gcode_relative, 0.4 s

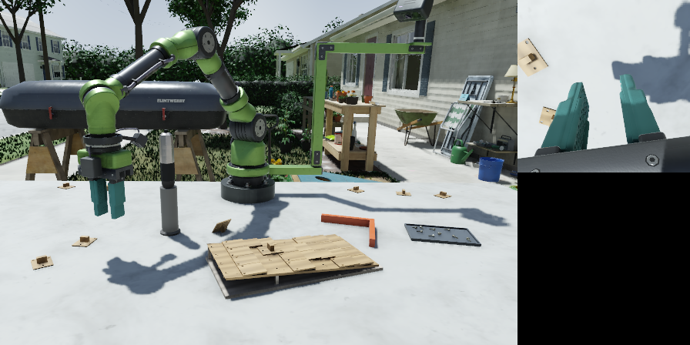R 419 -277 98, 0 0 -100, 40 91 0, 32. Camera 1157 4 359, -97 2 -24, 2 100 1

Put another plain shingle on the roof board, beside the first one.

G91 G1 X-43.6 Y-66.4 Z-18.1 A-0.2 B-0.5 C12.3 S32.2
